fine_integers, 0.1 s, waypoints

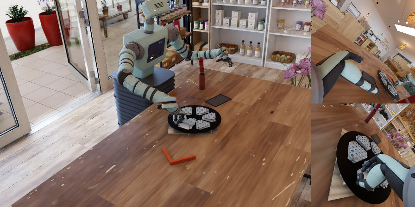R 534 -369 39, -1 -4 -100, 9 99 -4, 1, tips 14 30 91, 15 48 91, 6 38 55. L 476 295 155, 0 -100 -3, -100 0 10, 81, tips 13 10 103, 18 -88 105, 4 -90 106. Base. Camera 1387 -1623 1007, -55 68 -48, 80 60 -7
53398,-36940,3875,-1452,-31328,659,64,1413,2966,9096,1533,4828,9129,562,3751,5479,47578,29502,15497,12761,-11566,11266,8060,1299,1020,10319,1799,-8813,10459,371,-8974,10555,0,0,0

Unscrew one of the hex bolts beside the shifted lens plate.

53492,-36963,3858,-1642,-31319,566,697,1417,2511,9096,1463,5373,9121,562,3691,6050,47572,29504,15500,12769,-11559,11285,7982,1315,958,10318,1797,-8899,10427,377,-8992,10552,89,48,0
